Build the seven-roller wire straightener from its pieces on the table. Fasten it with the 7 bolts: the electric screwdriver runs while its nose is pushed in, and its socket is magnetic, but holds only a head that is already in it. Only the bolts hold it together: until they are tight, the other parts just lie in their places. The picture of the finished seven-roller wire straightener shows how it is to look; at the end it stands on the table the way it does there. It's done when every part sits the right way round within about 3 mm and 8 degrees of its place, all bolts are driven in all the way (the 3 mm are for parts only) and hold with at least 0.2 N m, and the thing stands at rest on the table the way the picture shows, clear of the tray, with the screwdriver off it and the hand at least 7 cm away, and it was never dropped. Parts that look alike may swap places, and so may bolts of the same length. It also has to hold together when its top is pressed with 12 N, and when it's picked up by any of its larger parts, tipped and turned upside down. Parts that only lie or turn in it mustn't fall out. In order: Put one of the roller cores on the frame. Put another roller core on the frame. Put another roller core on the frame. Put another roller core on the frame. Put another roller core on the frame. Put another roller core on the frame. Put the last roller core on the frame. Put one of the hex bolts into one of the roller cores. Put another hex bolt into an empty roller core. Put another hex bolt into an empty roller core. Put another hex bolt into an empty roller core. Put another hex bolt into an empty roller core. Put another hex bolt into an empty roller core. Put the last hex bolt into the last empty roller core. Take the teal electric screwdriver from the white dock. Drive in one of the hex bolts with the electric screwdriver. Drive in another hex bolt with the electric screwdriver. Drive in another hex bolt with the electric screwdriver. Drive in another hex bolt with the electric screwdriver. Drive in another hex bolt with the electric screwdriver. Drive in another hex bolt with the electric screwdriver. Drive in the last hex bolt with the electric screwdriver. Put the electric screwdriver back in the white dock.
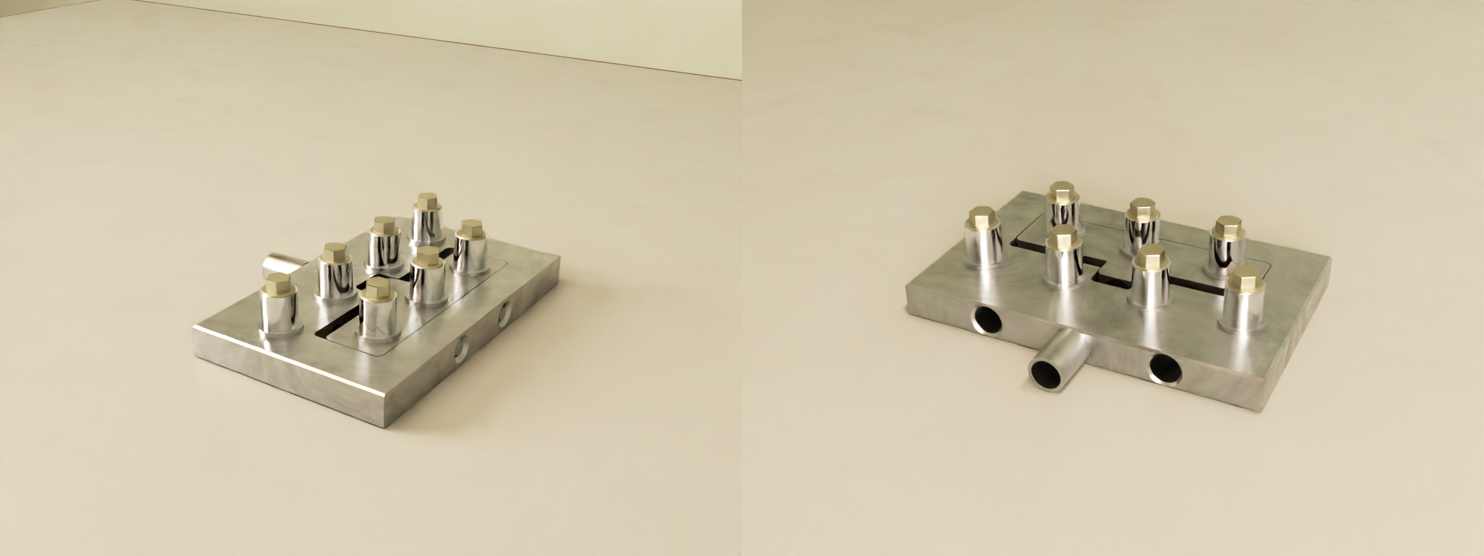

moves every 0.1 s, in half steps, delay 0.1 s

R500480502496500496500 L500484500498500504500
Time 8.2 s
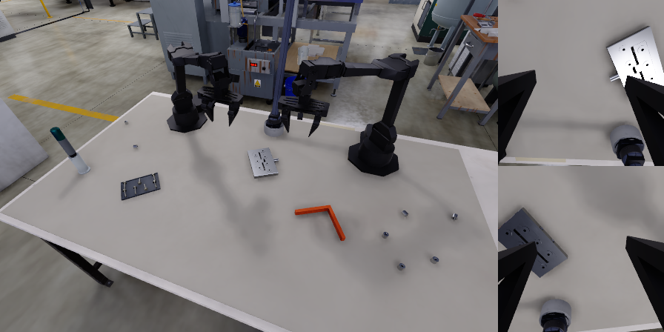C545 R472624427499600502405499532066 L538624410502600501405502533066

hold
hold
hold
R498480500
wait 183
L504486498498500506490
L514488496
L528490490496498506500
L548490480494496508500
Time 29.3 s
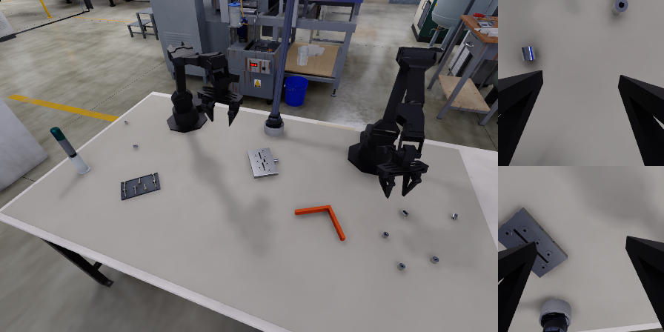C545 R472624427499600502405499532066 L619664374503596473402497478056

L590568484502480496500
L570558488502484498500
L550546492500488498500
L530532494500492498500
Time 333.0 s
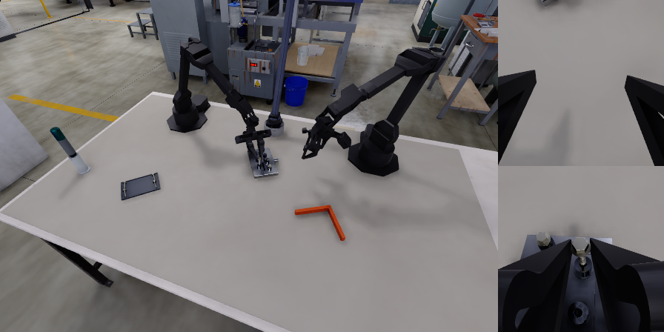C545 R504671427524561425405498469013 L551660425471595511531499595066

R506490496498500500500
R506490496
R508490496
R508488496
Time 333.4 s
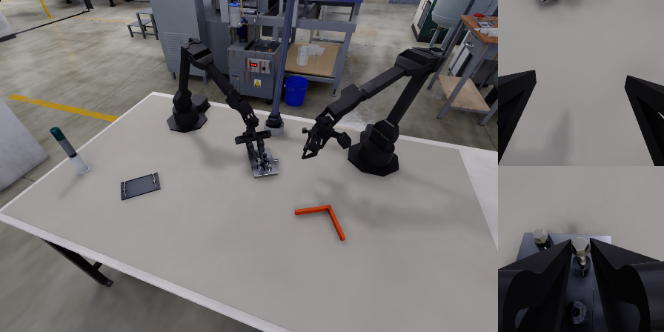C545 R504672427523562425405497469013 L551660425471595511531499595066

R508490496498498498500
hold
R508492496
hold
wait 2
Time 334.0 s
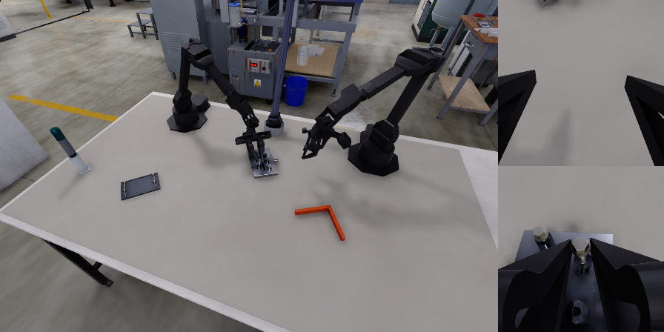C545 R504673427523562425405497468013 L551660425471595511531499595066

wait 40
R506488494498502494500
R508490492498504492500
R508494492498504490500
R508494490496504492500
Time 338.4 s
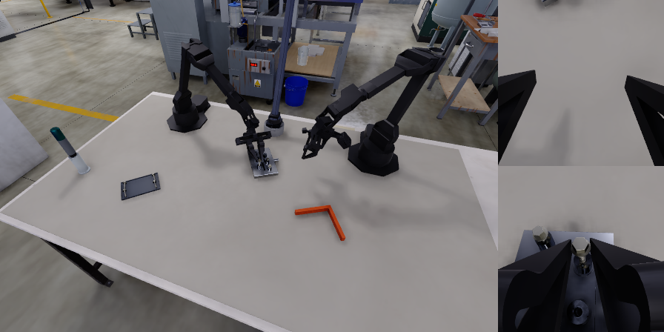C545 R504673427523562425405499470013 L551660425471595511531499595066

R508492492
R506494494
R506494496498500498500
R504494496
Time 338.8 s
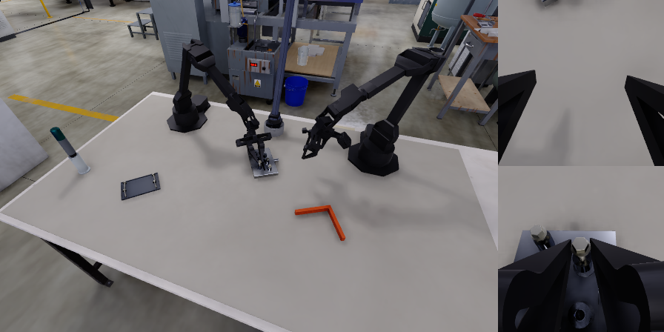C545 R504675426523561424404500471013 L551660425471595511531499595066

R504496498500500500500
R504496498
hold
R506490496498500498514
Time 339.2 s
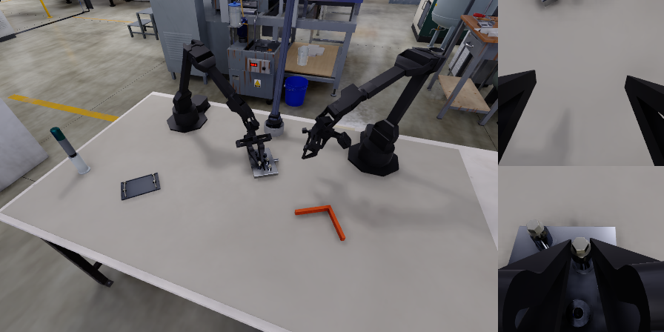C545 R504676426522562425404500471013 L551660425471595511531499595066

R506486496498500498509
hold
hold
hold
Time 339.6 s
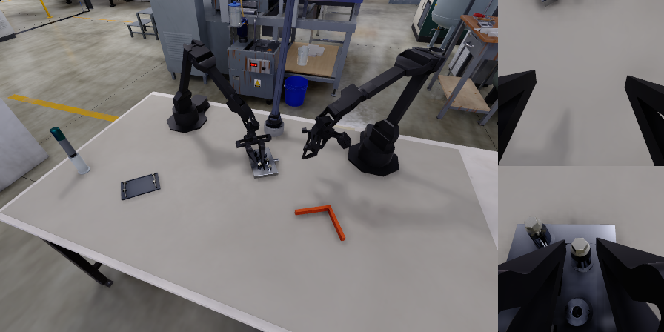C545 R504677426522563425404499471022 L551660425471595511531499595066

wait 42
R508476494496498496500
R510462492494500494500
R512448490494500492500
R512438490
R508432490494502490500
R496432490496506490500
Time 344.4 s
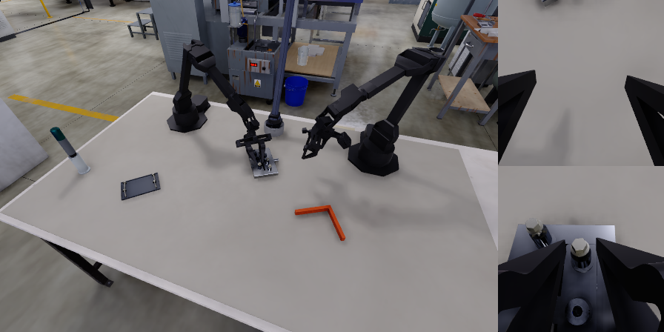C545 R504675427522563425404499471022 L551660425471595511531499595066

R482438490500510488500
R470442488504516486500
R458446486506522482500
R446454484510528478500
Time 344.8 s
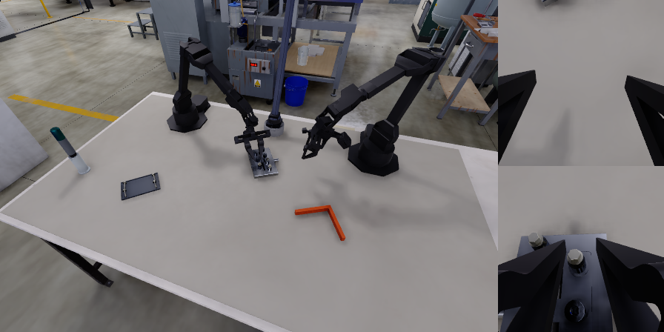C545 R502671426521564426403503476022 L551660425471595511531499595066

R440456484512534474500
R434458482512538472500
R432460482512540470500
R432460484512540470500
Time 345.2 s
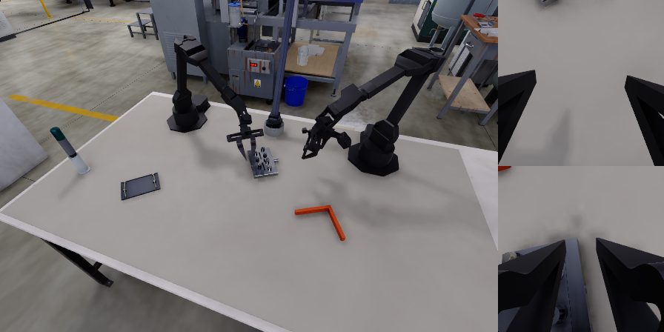C545 R493668425515568428401515493022 L551660425471595511531499595066

R434460486512540470500
R434462486512540470500
R434464486510540470500
R434468484510540472500
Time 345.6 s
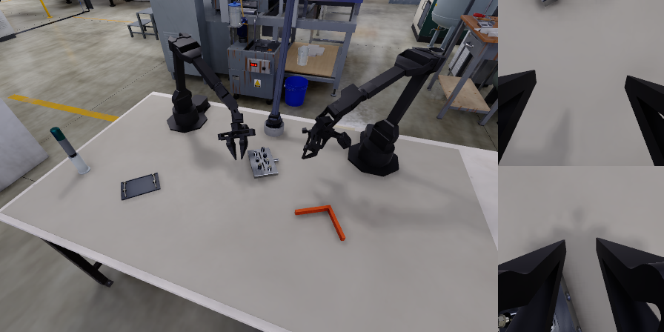C545 R483666423510572431405528515022 L551660425471595511531499595066

R436470484510538472500
R436472486512538472500
R438474486512538472500
R438476486512538472500
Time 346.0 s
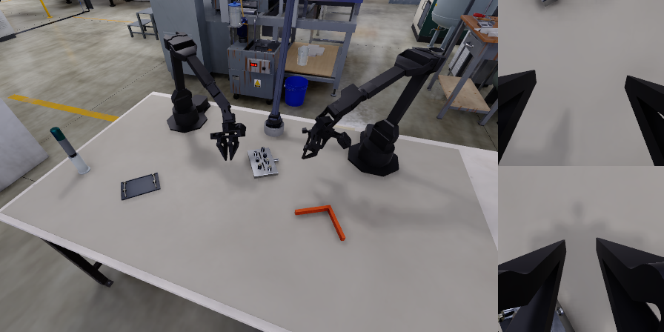C545 R473665421506576436415537537022 L551660425471595511531499595066

R440478486512538474500
R440478486510538474500
R440478486510538474500
R440478486510538472500
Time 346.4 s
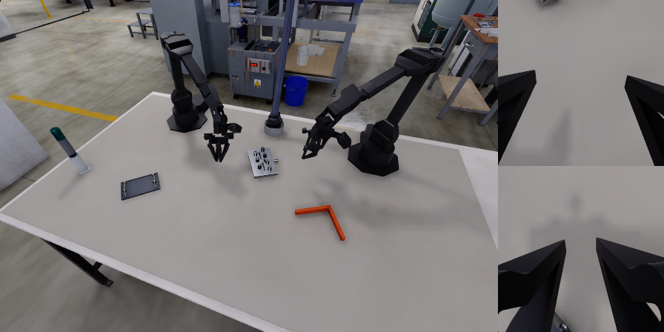C545 R464666420503581442429543556022 L551660425471595511531499595066

R440478486510540472500
R440478486508540472500
R440478486508540472500
R440478486506540470500
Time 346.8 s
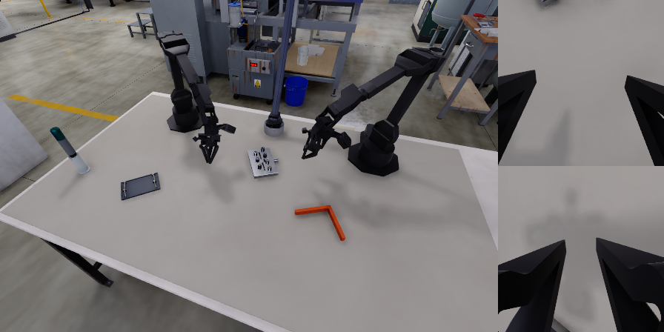C545 R455666418502585447448546572022 L551660425471595511531499595066

R440478486506542470500
R442476482506542470500
R444472480504540470500
R444468476502540470500
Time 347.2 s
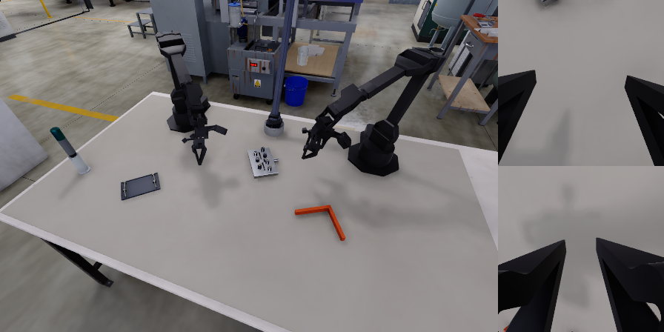C545 R446666417503588453472546584022 L551660425471595511531499595066

R444466472500540470500
R442474474502540472500
R442480474502540472500
R442486474502542472500
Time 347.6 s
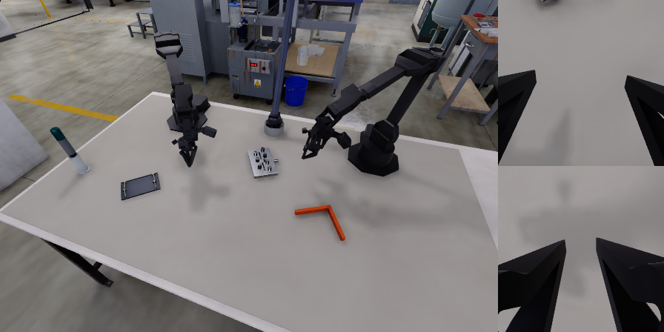C545 R437666415506590456497544590022 L551660425471595511531499595066

R442488474502542470500
R442490474502542470500
R440492474502542470500
R440492474502540472500
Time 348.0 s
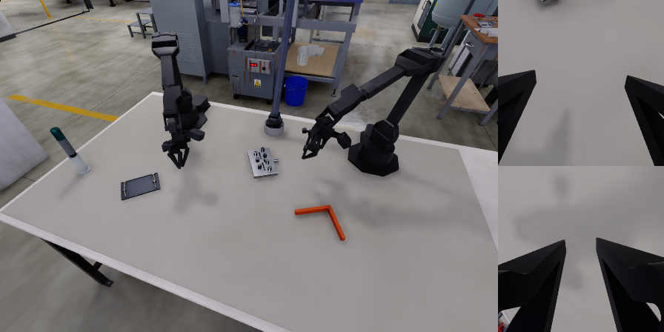C545 R428667413510590458524539589022 L551660425471595511531499595066

R440494474502540472500
R440496476502540472500
R440496476502540472500
R440496476500540472500
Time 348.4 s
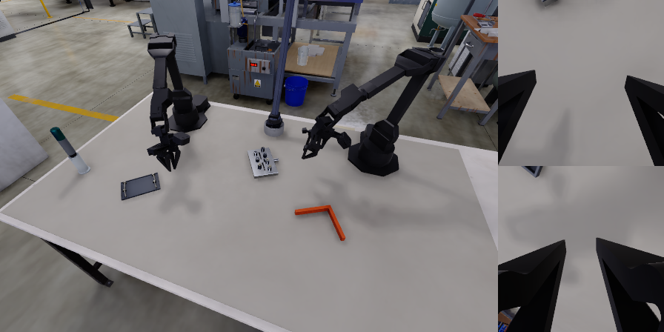C545 R417669411515590459550528582022 L551660425471595511531499595066

R440496474500542472500
R438498474500542472500
R436498472500542470500
R436498474498540470500
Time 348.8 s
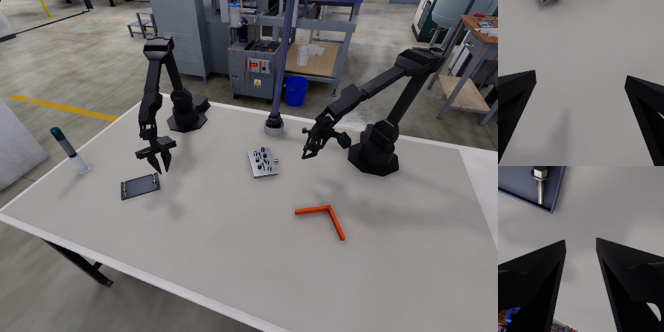C545 R410671409518589459568519571022 L551660425471595511531499595066

R438500474498538472500
R444502476496534476500
R454506478496530480500
R466512486498524486500
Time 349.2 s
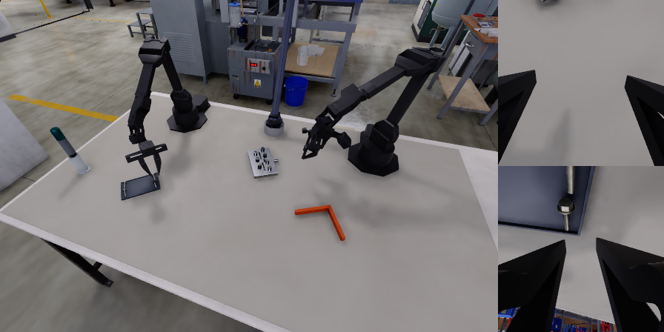C545 R401674408523587456582506556022 L551660425471595511531499595066

R476514492498518490500
R486510496
R492506498
R494502498
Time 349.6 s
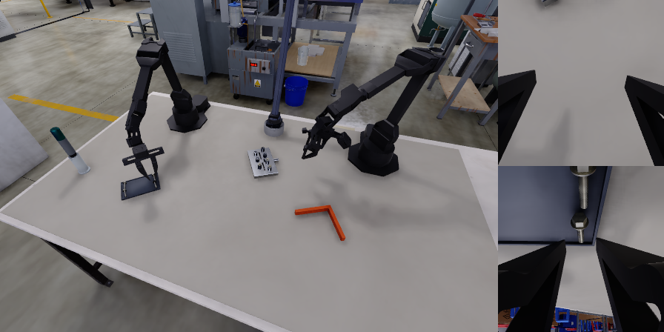C545 R398677407524586454587502549022 L551660425471595511531499595066

R494498498
hold
hold
hold
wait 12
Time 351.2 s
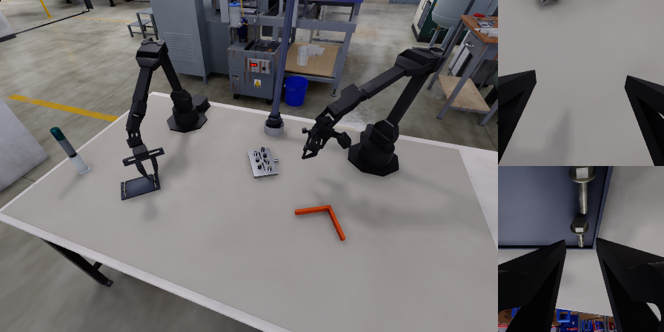C545 R398678407524586454588501548022 L551660425471595511531499595066

R494498496
R494504496
R494508496
R494508498
R494508498
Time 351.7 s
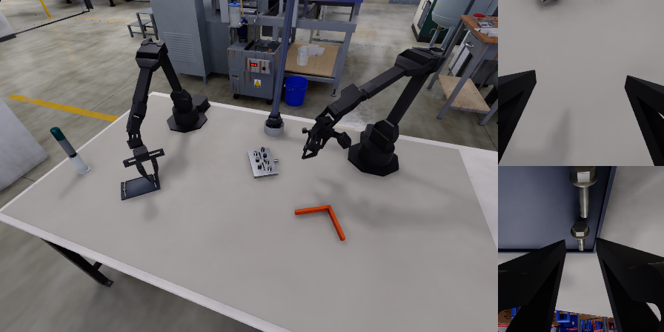C545 R398680407524586454587501549022 L551660425471595511531499595066

R494506498
R494506498
R494504498
R494502498
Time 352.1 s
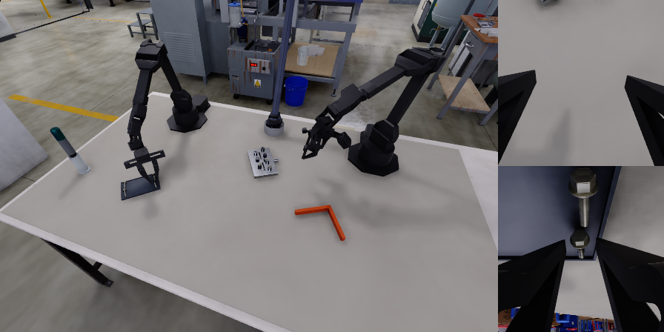C545 R398682407524585454587502549022 L551660425471595511531499595066

R494500498
R494498498
hold
R494496498
R494496498498502500478
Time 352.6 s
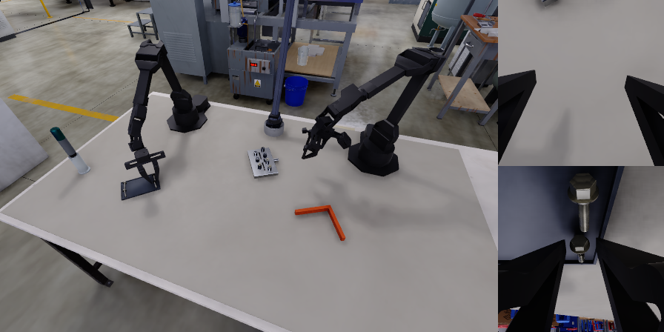C545 R398682407524585454587501548023 L551660425471595511531499595066

hold
R494496498
hold
hold
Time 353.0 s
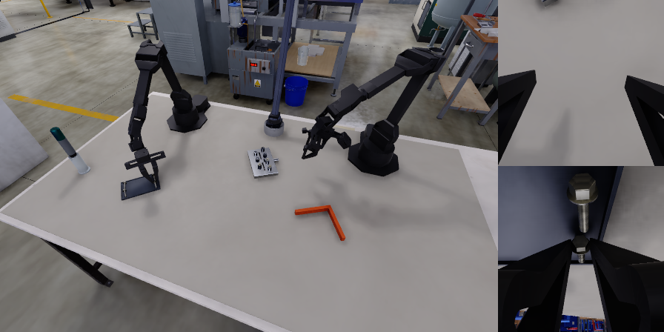C545 R398683407524585454588501548013 L551660425471595511531499595066

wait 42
R494494498
R494480492496500502500
R492462484492500502500
R494450482490500502500
R496442480
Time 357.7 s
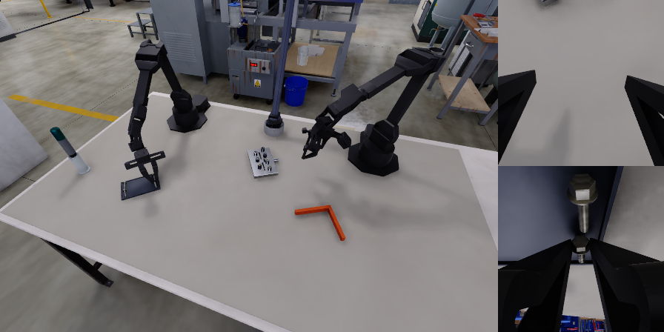C545 R398682407524586454588501548013 L551660425471595511531499595066

R502434482488498504500
R512434486490494506500
R526440496492486508500
R540446504494478512500
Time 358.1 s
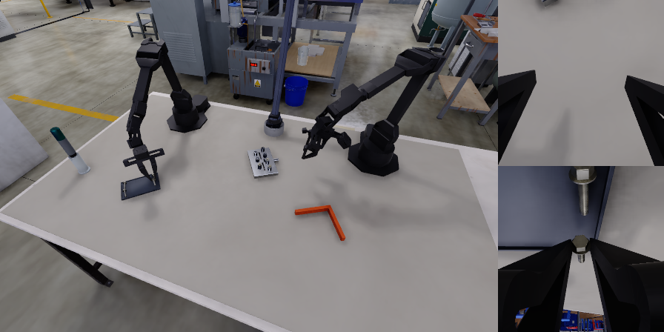C545 R398678407524585454587502549013 L551660425471595511531499595066

R552450510492470516500
R558454516492464520500
R564458518490460522500
R568458518490456524500
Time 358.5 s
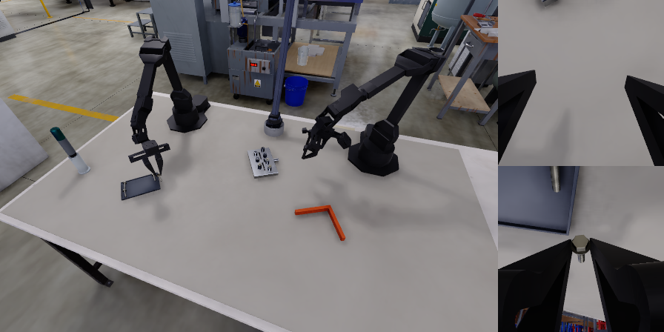C545 R406674409524587457578509561013 L551660425471595511531499595066

R568458518490456524500
R568458520490456524500
R568458520488456524500
R568458520488456524500
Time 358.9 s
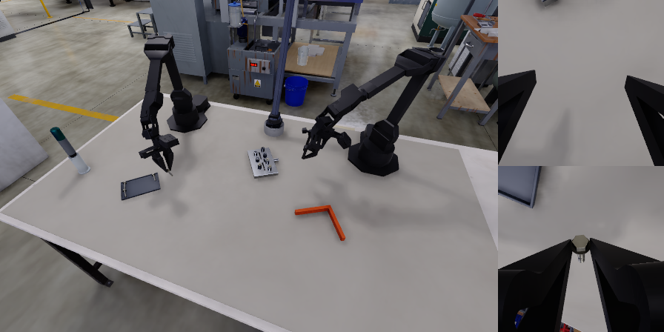C545 R416671413523589460561519577013 L551660425471595511531499595066

R568460520488456522500
R568460520488456522500
R568456516488456524500
R566452510486456524500
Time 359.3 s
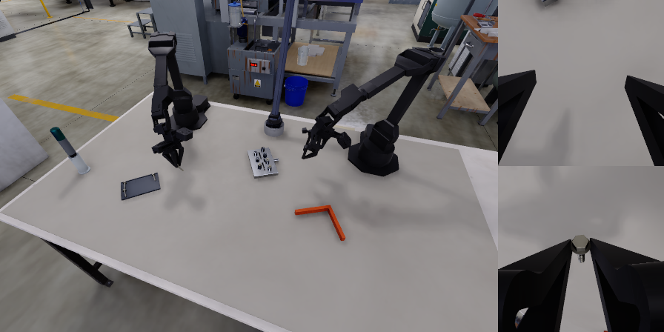C545 R426668416521590462539528588013 L551660425471595511531499595066

R568452508484456524500
R568452506484456522500
R568456508484456522500
R568458510486456524500
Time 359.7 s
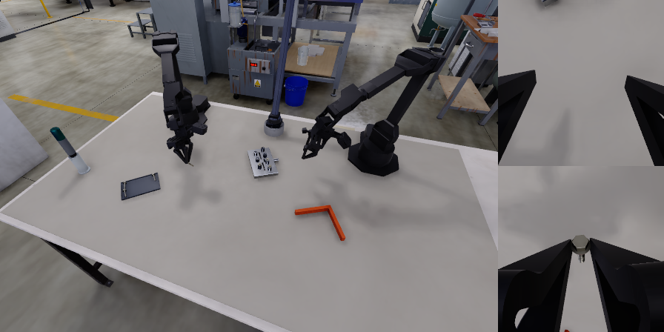C545 R436666420518592464514534593013 L551660425471595511531499595066

R568460512484456524500
R570460512484456524500
R570468512484456524500
R570474512486456524500
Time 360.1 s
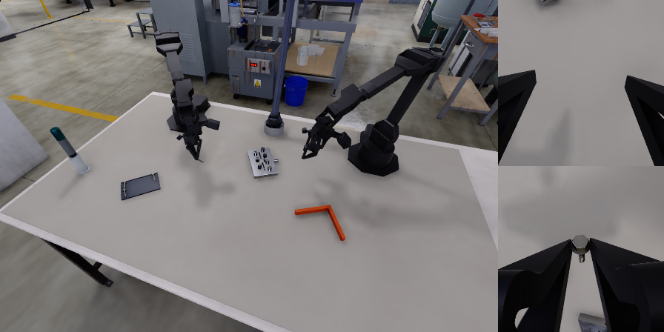C545 R445664423514593465487537592013 L551660425471595511531499595066

R570476512486458524500
R570476512486458524500
R572478514486458524500
R572476514486458524500
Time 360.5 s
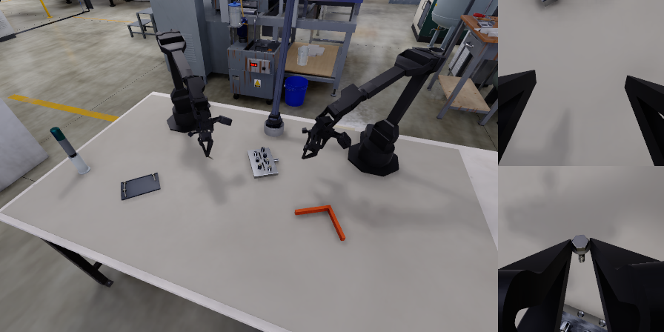C545 R455663427509593463462537585013 L551660425471595511531499595066

R572478516484458524500
R572478516484458524500
R572480516482458522500
R572480514482460522500
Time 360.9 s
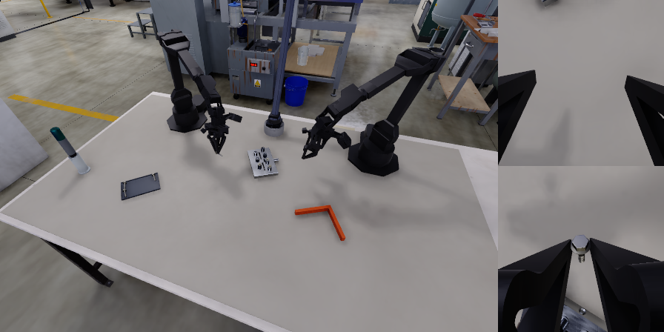C545 R465662430505591460440535572013 L551660425471595511531499595066

R572478512482460522500
R572476512480460522500
R574476510480460522500
R574478510480462522500
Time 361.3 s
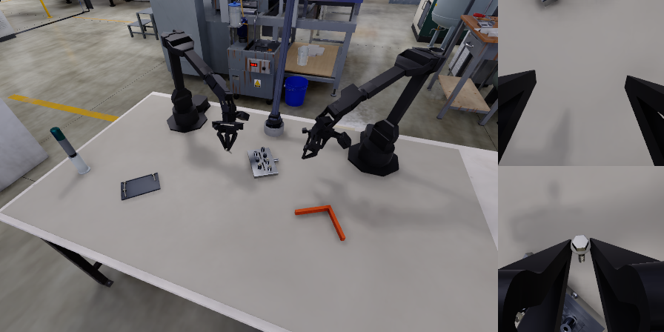C545 R474662433502589454422531555013 L551660425471595511531499595066

R574480512478462522500
R574482514478462522500
R576484518476462522500
R576484518476462522500
